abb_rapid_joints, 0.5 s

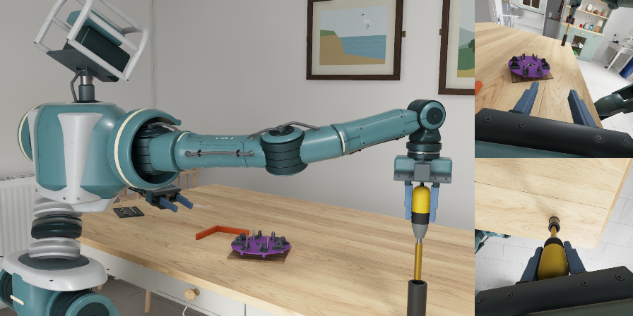R joints 98 77 -81 45 -101 104 -57, 372 -703 256, 0 0 -100, 41 -91 0, 36. L joints 46 56 -65 90 146 -56 85, 448 136 125, 0 -97 -26, -100 0 1, 54. Torso joints 365. Base. Camera -727 -1207 543, 72 68 -14, 68 -73 0
T_ROB_R: MoveAbsJ [98.5,76.9,-80.7,44.9,-101.3,103.8,-57.1], vmax, fine, tool0;
T_ROB_R: g_MoveTo 36.1;
T_ROB_L: MoveAbsJ [45.7,55.5,-65.2,90.0,146.5,-56.5,84.6], vmax, fine, tool0;
T_ROB_L: g_MoveTo 54.1;
Set_torso [365.1];
Set_base [0.0,0.0,0.0];

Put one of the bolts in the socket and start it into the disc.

T_ROB_R: MoveAbsJ [103.4,74.9,-79.4,42.2,-105.6,108.2,-58.9], vmax, fine, tool0;
T_ROB_R: g_MoveTo 0.0;
